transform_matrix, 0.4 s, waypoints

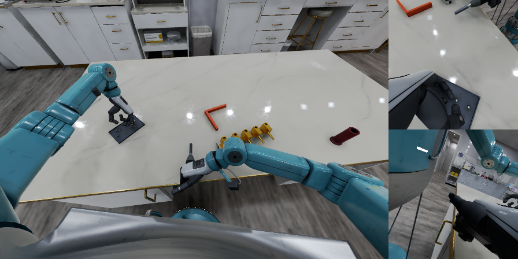R 260 41 24, -36 18 -92, 1 98 19, 0, tips 66 95 79, 21 37 75, 4 36 73. L 484 387 52, -55 40 -73, -22 77 60, 4, tips 18 -33 106, 18 -61 108, 6 -43 74. Base. Camera 163 7 533, 57 6 -82, 10 -100 0
right matrix: -0.933 0.013 -0.359 0.260 -0.056 0.982 0.180 0.041 0.355 0.188 -0.916 0.024; gripper: 0.000; thumb: 0.066 0.095 0.079; index: 0.021 0.037 0.075; middle: 0.004 0.036 0.073
left matrix: -0.802 -0.223 -0.554 0.484 -0.493 0.771 0.404 0.387 0.337 0.597 -0.728 0.052; gripper: 0.004; thumb: 0.018 -0.033 0.106; index: 0.018 -0.061 0.108; middle: 0.006 -0.043 0.074
base: 0.000 0.000 0.000

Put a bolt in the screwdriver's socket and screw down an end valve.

right matrix: -0.935 0.012 -0.353 0.260 -0.055 0.982 0.180 0.041 0.349 0.188 -0.918 0.025; thumb: 0.064 0.096 0.079; index: 0.022 0.039 0.065; middle: 0.005 0.038 0.064
left matrix: -0.561 -0.450 -0.694 0.481 -0.813 0.458 0.360 0.393 0.156 0.767 -0.623 0.055; thumb: 0.018 -0.032 0.106
